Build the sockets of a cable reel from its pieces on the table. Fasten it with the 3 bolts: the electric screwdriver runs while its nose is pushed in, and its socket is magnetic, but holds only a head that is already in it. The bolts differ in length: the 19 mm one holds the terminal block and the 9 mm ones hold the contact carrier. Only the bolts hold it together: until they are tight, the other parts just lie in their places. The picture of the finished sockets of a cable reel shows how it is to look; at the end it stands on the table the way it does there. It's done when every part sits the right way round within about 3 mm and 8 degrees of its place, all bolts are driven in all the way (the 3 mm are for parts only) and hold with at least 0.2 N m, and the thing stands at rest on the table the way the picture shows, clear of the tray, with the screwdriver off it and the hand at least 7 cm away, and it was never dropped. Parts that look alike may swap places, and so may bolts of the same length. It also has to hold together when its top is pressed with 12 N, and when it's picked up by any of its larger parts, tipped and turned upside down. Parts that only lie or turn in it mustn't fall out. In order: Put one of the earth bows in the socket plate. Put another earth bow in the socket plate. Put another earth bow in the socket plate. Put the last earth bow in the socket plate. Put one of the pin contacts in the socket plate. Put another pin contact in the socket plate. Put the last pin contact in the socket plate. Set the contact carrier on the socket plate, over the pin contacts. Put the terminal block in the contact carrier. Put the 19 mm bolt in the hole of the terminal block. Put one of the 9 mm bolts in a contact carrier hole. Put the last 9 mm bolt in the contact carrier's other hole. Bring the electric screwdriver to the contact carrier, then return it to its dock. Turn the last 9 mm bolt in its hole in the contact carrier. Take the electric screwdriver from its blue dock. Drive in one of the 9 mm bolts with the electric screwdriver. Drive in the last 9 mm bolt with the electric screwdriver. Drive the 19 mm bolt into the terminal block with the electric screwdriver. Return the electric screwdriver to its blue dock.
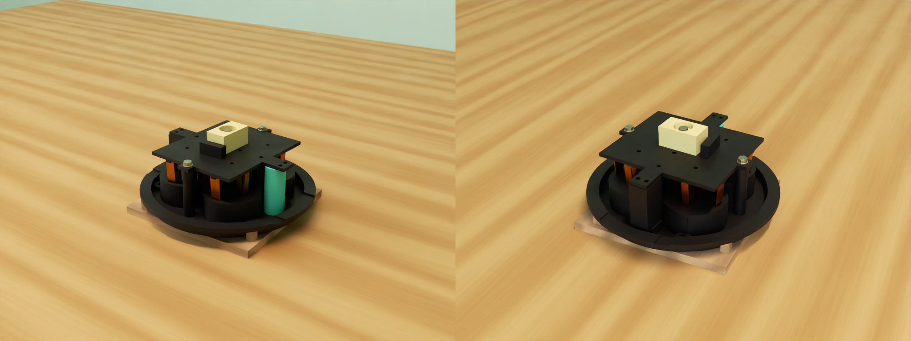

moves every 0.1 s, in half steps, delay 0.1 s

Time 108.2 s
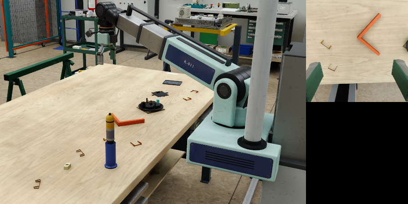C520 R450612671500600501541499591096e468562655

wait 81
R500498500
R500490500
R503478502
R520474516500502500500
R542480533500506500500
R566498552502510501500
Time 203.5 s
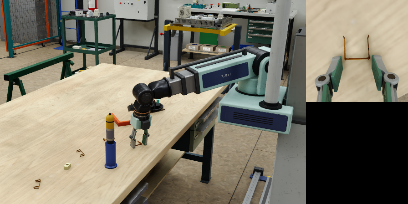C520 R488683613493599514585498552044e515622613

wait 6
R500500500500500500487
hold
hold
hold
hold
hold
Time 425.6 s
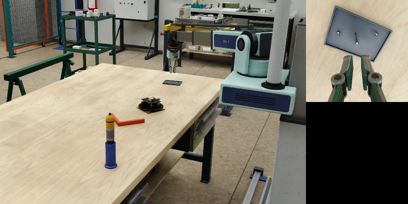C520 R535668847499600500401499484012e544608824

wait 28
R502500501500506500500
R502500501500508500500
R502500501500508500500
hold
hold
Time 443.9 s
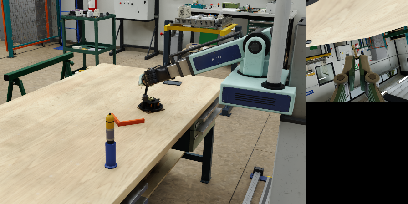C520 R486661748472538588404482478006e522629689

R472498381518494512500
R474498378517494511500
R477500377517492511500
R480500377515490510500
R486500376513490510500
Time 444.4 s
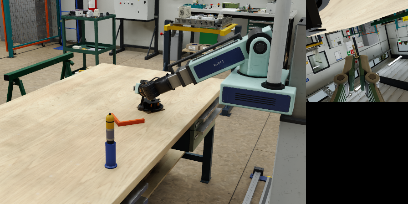C520 R480661722465524591407478470006e522635666

R488500376508490509500
R494502375507488508500
R497504375503488505500
R501504373501486506500
R502504374501486506500
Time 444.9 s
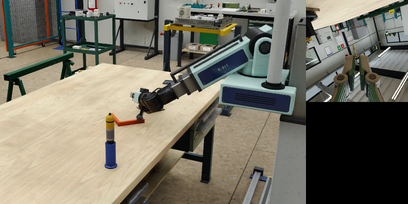C520 R479661695456517588412474461006e525638646

R505504381501486506500
R505504397499488504500
R504504424499492502500
R503502451499494502500
R500502474
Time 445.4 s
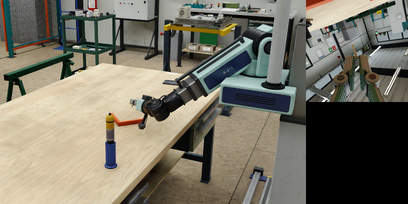C520 R480661674448515584416471454006e530639631

hold
hold
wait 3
B500498500
B500489500
B500476500
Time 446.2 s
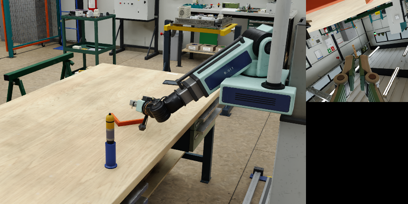C520 R480661673447515584417471453006e530639632

B500462500
B500451500
B500443500
B500438500
B500438500
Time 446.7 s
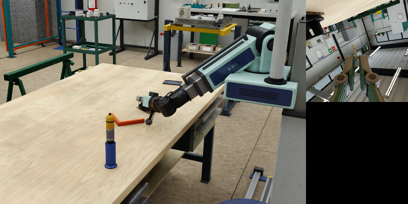C520 R490661695447515584417471453006e541639656

B500441499
B500448499
B500458500
B500470500
B500484500
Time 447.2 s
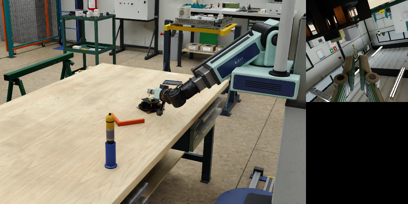C520 R501661721447515584417471453006e552639679

hold
hold
hold
hold
hold
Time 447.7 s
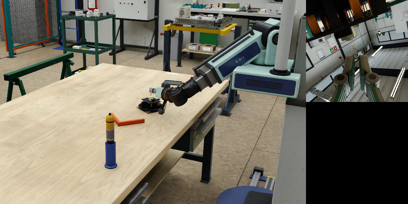C520 R502661723448515584417471453006e552639680

hold
hold
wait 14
R500508500
R500516497
R501522496497498500500
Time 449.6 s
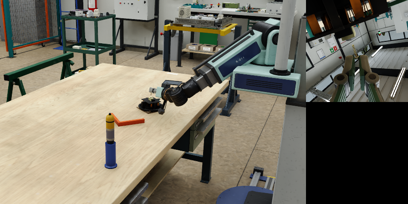C520 R502662723448515584417471453006e552640680

R500518497
hold
R500504500
hold
hold
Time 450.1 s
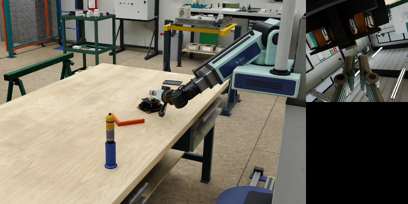C520 R502665723447516583417470453006e553642680

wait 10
R500500500503500500500
R500500497506502499500
hold
hold
hold
hold
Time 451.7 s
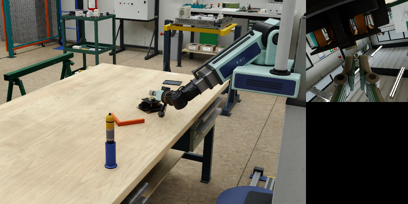C520 R502665722448514584417472453006e552643679

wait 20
R500504500
R500506500
R500508500
hold
hold
R500500500
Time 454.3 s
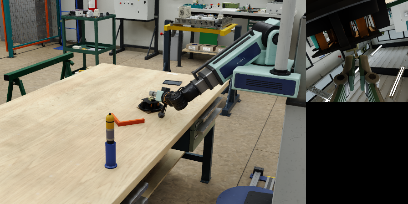C520 R502665722447514584417471453006e552644679

hold
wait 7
R500498500
R500496500
hold
hold
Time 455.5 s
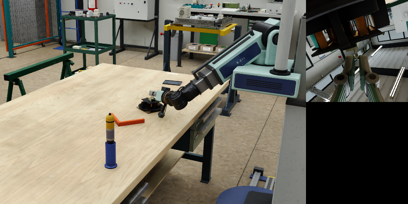C520 R502665722448514584417472453006e552643679

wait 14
R499500502
R499500502497502500500
hold
hold
hold
hold
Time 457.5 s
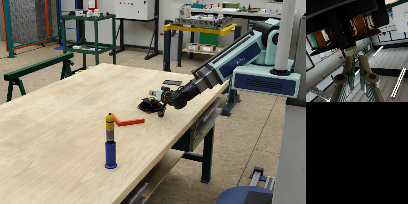C520 R502665723448515584416471454006e551642679

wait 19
R500504500
R500506500
R500506500
R500504500
R500500500
hold
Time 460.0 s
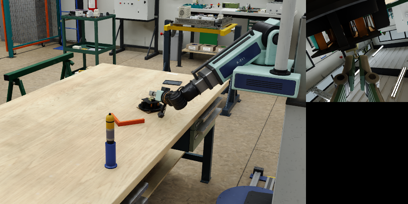C520 R502665723448515584416471454006e551643679

hold
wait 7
R500498500
R500496500
hold
hold
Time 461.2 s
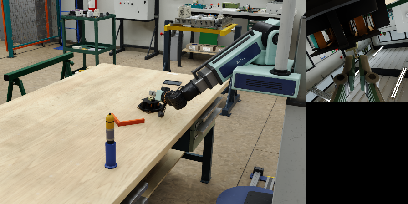C520 R502665723448515584416471454006e552642679

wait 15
R499500502498502499500
R499500502497502498500
hold
hold
hold
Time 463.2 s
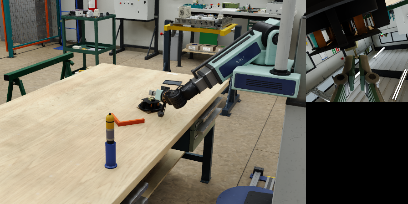C520 R502665723449517584416471455006e551642680

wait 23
R500502500
R500506500
R500512500
R500514500
R500500500
hold
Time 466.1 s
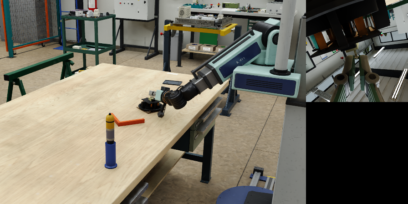C520 R502665723449515585416471455006e551643679

hold
hold
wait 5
R500498500
R500496500
hold
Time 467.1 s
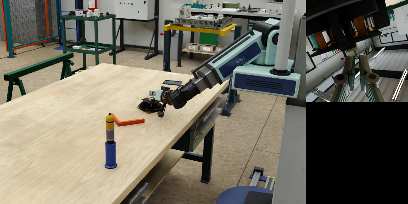C520 R502665723449517584416471455006e551642680

hold
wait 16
R501500498500498500500
hold
hold
hold
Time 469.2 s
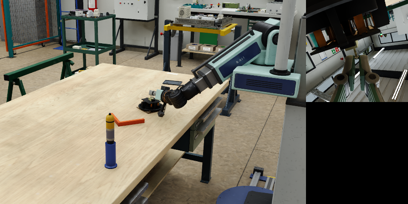C520 R502665723449517584416471454006e552642680

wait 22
R500502500
R500504500
R500506500
R500506500
hold
R500500500
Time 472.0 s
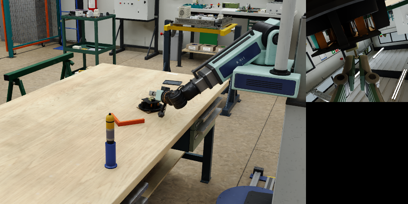C520 R502665722448516584416471454006e551642680

hold
hold
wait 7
R500498500
R500496500
hold
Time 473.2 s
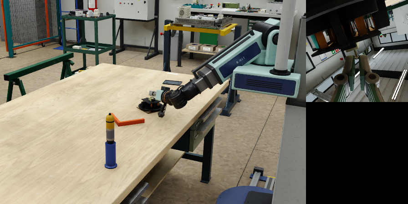C520 R502665722448517584416471454006e552642680

hold
hold
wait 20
R500494500
R500482500
R497468510495500496500
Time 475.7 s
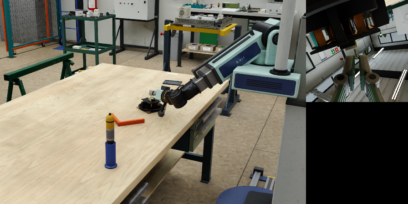C520 R502664722449517584416471454006e552641680

R491460528485500490500
R483460548472498483500
R476466563465498477500
R473470570459500475500
R473474573456504475500
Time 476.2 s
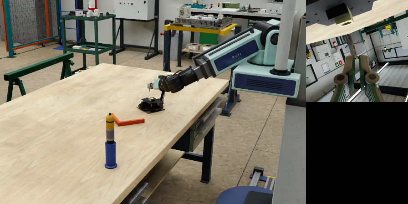C520 R499656732452539579412474460006e548624690

R479478572456512478500
R485482570456524481500
R491488567460536483500
R494492562461546487500
R499494556466554491500
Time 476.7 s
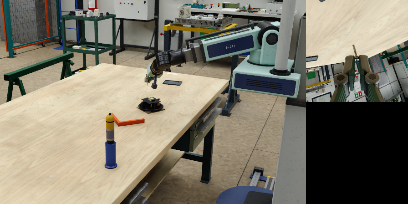C520 R495653747473568568404477485006e535608707

R503494551469560494500
R507496546471562498500
R507496543474564500500
R508498542475564503500
R509498540476564504500
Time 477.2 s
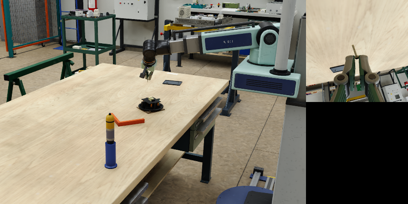C520 R496652757503582557408480533005e519601721

R509500537479564507500
R509498537481566508500
R507500536483566509500
R498500493504486498500
hold
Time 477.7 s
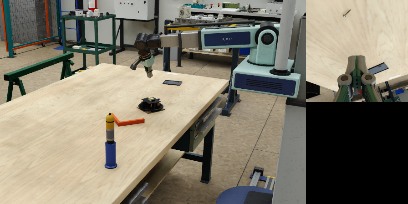C520 R498652765518589542429482568000e511598734

hold
hold
hold
hold
hold
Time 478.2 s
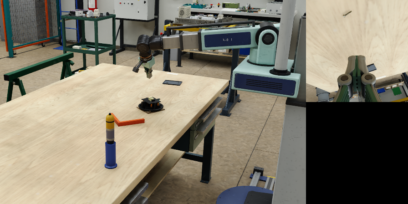C520 R497652761513586549418481555000e514599728

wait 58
R502500501500502500500
R502504501497506500500
R503508500493512502500
R504514501489526504500
R506520502482538506514
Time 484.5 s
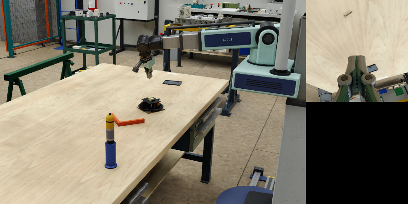C520 R498653761514588546421482559000e513600730

R508528503479548511512
R509532505476556514500
R510532503476560517500
R509530505476560517500
R509530505480560520500
